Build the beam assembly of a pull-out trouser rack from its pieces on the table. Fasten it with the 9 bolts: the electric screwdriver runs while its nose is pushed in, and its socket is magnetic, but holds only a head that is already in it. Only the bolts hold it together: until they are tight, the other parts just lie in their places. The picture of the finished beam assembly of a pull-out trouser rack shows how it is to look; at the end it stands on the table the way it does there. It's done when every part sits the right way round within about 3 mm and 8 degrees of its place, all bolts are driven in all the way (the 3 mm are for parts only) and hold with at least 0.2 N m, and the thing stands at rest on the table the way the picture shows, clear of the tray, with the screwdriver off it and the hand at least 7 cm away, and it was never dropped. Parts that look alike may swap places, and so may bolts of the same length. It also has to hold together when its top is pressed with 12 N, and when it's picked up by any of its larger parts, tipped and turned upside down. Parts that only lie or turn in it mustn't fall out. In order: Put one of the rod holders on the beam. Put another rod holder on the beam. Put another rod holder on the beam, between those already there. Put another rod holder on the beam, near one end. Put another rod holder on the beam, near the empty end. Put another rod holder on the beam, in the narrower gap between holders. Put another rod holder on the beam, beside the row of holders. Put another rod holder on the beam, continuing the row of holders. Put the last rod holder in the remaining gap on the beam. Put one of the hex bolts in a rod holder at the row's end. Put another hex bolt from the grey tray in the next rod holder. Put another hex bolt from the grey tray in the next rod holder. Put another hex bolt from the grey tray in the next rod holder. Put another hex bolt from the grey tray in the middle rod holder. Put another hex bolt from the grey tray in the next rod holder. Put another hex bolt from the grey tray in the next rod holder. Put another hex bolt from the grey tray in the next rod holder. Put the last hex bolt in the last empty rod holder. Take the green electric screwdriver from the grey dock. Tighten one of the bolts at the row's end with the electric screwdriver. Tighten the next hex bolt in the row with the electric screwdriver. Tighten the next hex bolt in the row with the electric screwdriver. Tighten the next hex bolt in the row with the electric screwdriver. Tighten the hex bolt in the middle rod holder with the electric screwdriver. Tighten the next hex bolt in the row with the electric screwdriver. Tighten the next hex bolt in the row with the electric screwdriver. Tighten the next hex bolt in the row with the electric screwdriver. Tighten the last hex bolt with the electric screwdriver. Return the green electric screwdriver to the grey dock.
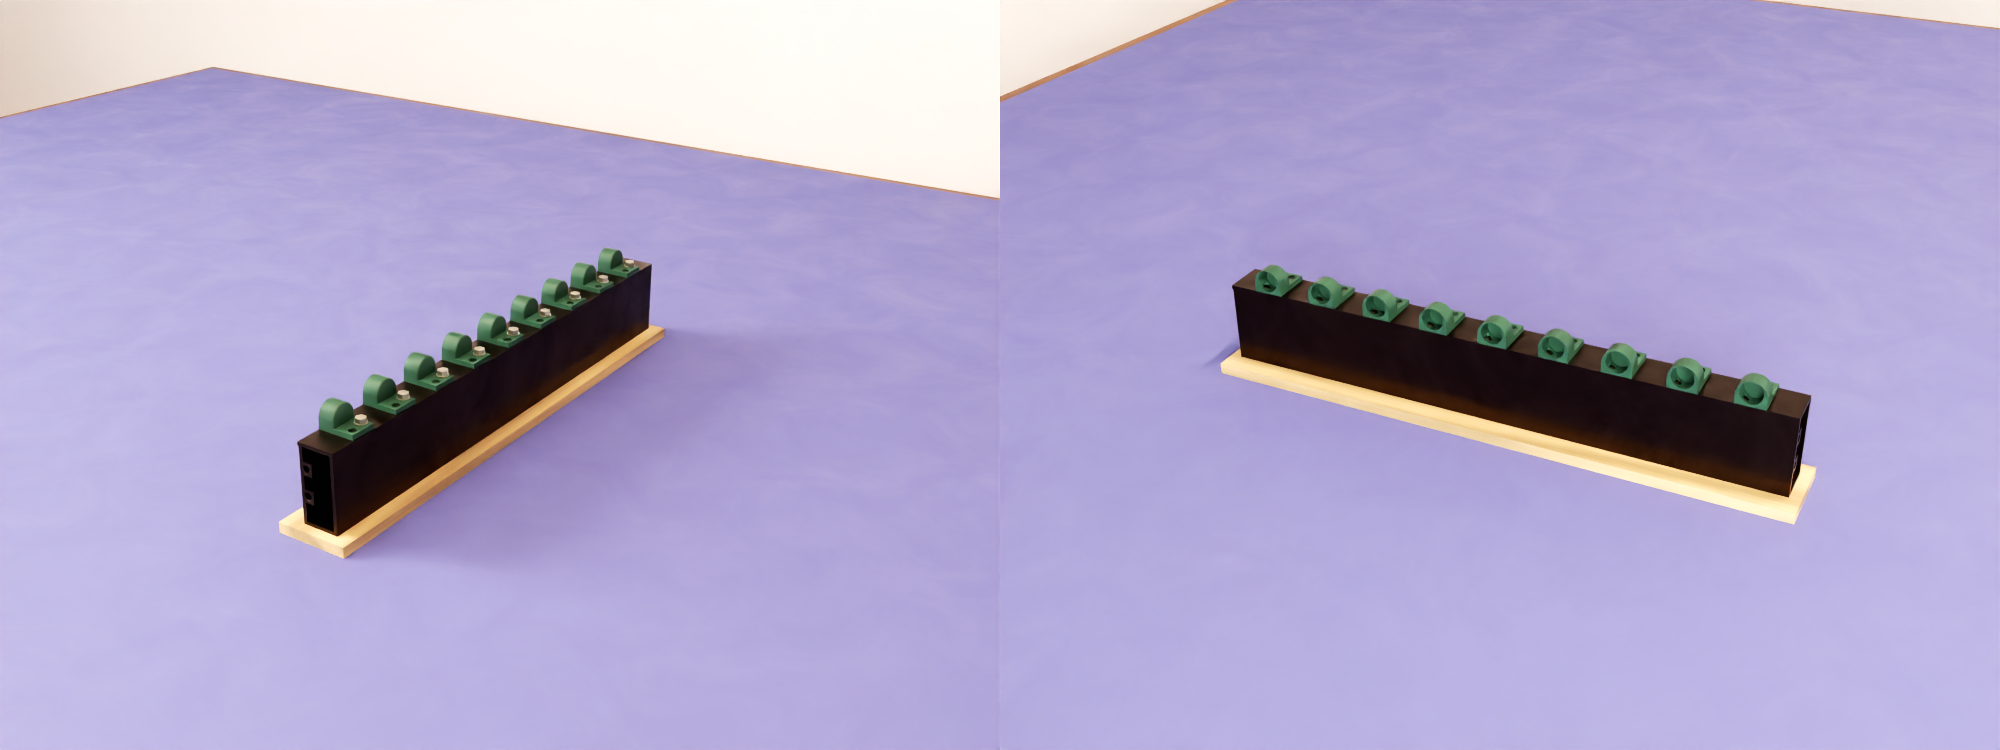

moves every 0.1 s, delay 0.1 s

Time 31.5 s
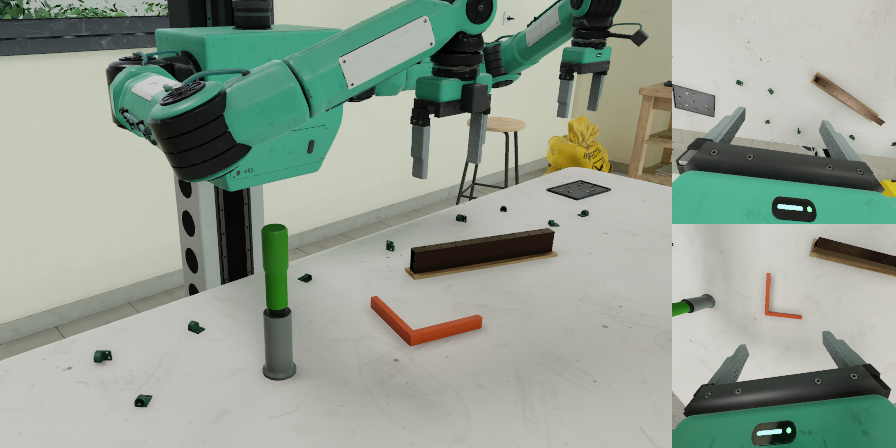C522 R540565459500600500575500566110e459544428 L623564557499600500424500435110e600548638

R498499500 L498499500
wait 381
R499498500 L499498500
R499495500 L499494500e501496498
R499489500 L499488500e501490498
R498483501 L498482500e501483499
R498478501e501479500 L498477501e501479499
R498473500e501475500 L498473501e501474499
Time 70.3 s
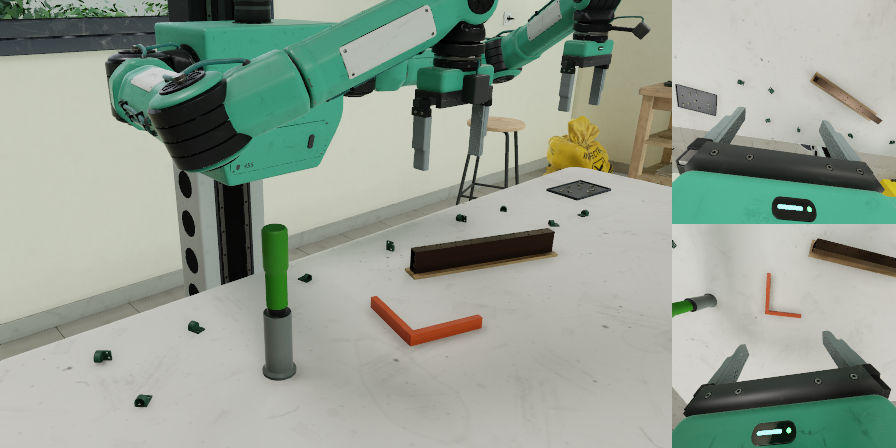C522 R540561459500600500575500566110e459540428 L624559557499600500424500435110e600544638

R498469500e501471500 L499469500e501470498
R499466500e501467500 L499466500e501467498
R499464500e501464500 L498463500e501464498
R498463500e501464500 L498462500e501463498
R498462500e501464500 L498462500e501463498
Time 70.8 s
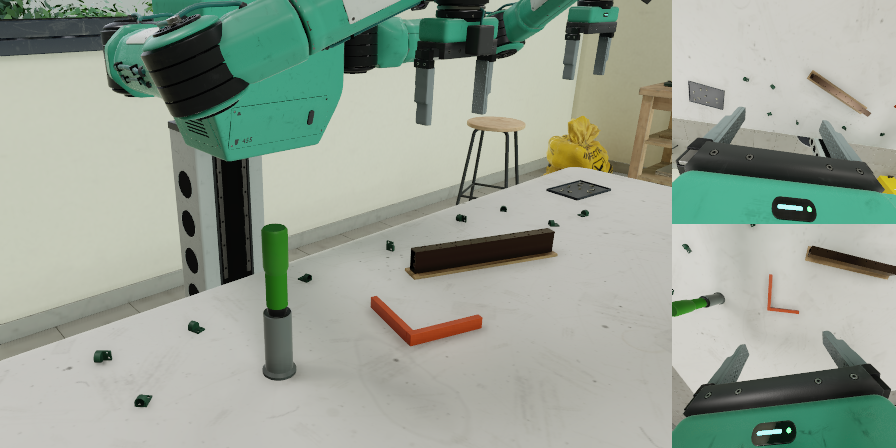C522 R540545459500600500575500566110e459524428 L624543557499600500424500435110e600528638

R498464501e502465499 L498464500e501465498
R499466501e502467499 L498466500e502467498
R499470500e502471498 L499469500e502470498
R498474500e502475498 L499473500e502474499
R498479500e502480498 L498479500e502479499
